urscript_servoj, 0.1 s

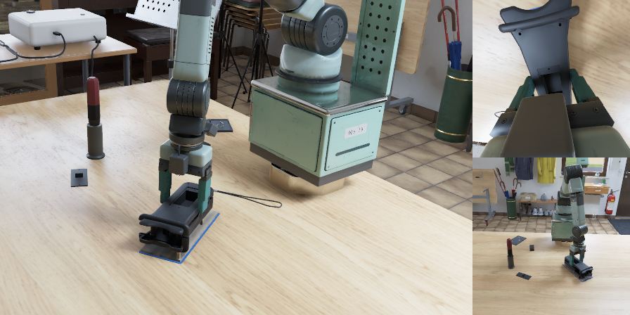R joints -1 48 11 120 -36 14 11, 402 35 829, 2 -1 -100, 52 -85 2, 73. Camera 1019 914 1405, -59 -70 -40, -78 63 6
servoj([-0.0123, 0.8402, 0.1838, 2.0879, -0.6276, 0.2474, 0.1943])
rq_move(57)

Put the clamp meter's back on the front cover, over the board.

servoj([-0.0163, 0.8464, 0.1789, 2.0860, -0.6290, 0.2417, 0.1962])
rq_move(84)
